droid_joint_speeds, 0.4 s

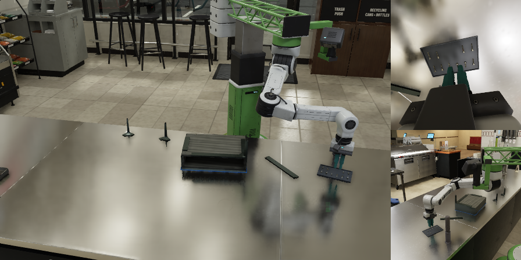R joints 46 77 -103 117 73 -84 -61, 796 49 58, 0 0 -100, 72 70 0, 11. Torso joints 374. Base. Camera 1940 -1019 965, -85 28 -45, 32 95 -1

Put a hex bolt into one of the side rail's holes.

[-0.01, -0.05, -0.11, -0.07, -0.09, 0.09, -0.02, 0.88, 0.001, 0.000, 0.000, 0.000]
